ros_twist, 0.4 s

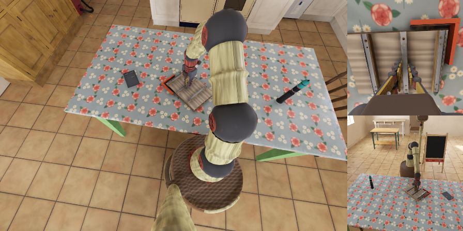R 588 -121 800, 0 0 -100, 92 40 0, 16. Base. Camera 33 170 1623, 38 -13 -91, -31 -95 0

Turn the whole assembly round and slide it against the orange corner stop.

twist: {linear: {x: 0.000, y: 0.000, z: 0.000}, angular: {x: 0.00, y: 0.00, z: 0.00}}
gripper: {position: 0.001}
cmd_vel: {linear: {x: 0.000, y: 0.000}, angular: {z: 0.000}}
